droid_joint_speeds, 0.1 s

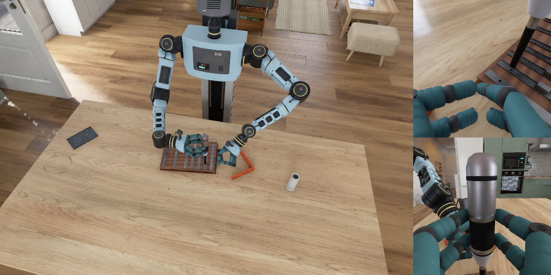R joints 37 7 -28 62 111 -70 3, 541 63 177, -2 100 1, 100 2 0, 25, tips 18 -21 131, 19 21 130, -19 21 130, -19 -21 130. L joints 62 60 -97 108 18 -17 145, 534 139 49, 64 -51 -58, -63 -78 0, 0, tips 1 0 132, 19 -13 105, -19 -13 106, -19 13 106. Torso joints 661. Base. Camera 1277 254 1166, -62 -15 -77, -23 97 -1

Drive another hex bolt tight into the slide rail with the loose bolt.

[0.00, 0.00, 0.00, -0.01, 0.00, 0.00, -0.01, 0.91, 0.000, 0.000, 0.000, 0.000, 0.000, 0.010, 0.000, 0.000, 0.000, 0.000, 0.000, 0.000, 0.00, 0.00, 0.00, 0.00, 0.00, 0.00, 0.00, 1.00, 0.000, 0.000, 0.000, 0.000, 0.000, 0.000, 0.000, 0.000, 0.000, 0.000, 0.000, 0.000, 0.000, 0.000, 0.000, 0.00]
